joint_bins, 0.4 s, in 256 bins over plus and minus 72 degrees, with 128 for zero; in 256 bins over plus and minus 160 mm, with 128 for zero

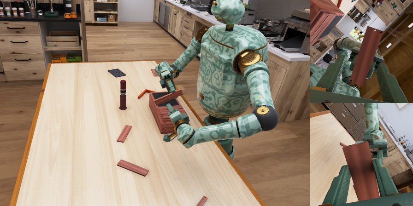R joints 36 17 -47 115 -118 58 -116, 375 110 1018, 0 98 -21, 43 19 88, 37. L joints 60 68 -83 95 -25 73 -19, 418 210 979, 0 -100 -3, 50 -3 86, 52. Torso joints 326. Base. Camera 785 1093 1575, -26 -82 -51, -96 26 7

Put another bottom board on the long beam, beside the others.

182 135 102 142 105 185 146 80 140 137 123 115 94 139 141 123 128 128 128 128
